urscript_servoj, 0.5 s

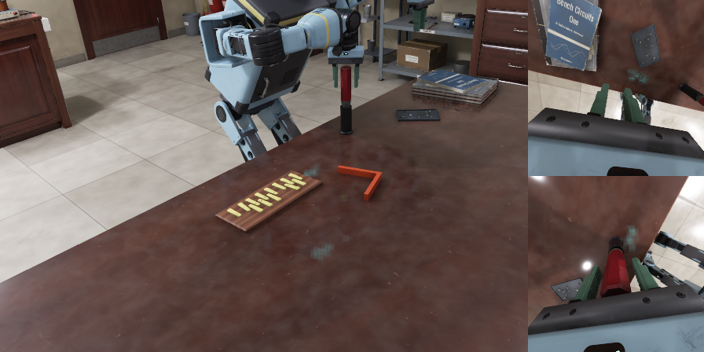R joints 128 24 -87 111 -82 93 -35, 432 -58 179, 0 0 -100, -85 -53 0, 56. L joints 155 58 -105 105 -69 100 48, 470 319 291, 0 0 -100, 3 -100 0, 26. Torso joints 357. Base. Camera 1434 -1333 731, -66 58 -48, 69 72 -8
servoj([2.2281, 0.4260, -1.5269, 1.9376, -1.4323, 1.6186, -0.6178]) # right
rq_move(126) # right
servoj([2.7116, 1.0116, -1.8302, 1.8332, -1.2005, 1.7413, 0.8431]) # left
rq_move(194) # left
set_torso([0.357])
set_base([0.000, 0.000, 0.0000])

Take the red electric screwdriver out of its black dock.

servoj([2.2252, 0.4285, -1.5562, 1.9443, -1.4473, 1.5893, -0.6171]) # right
servoj([2.7131, 1.0096, -1.8301, 1.8310, -1.1991, 1.7439, 0.8459]) # left
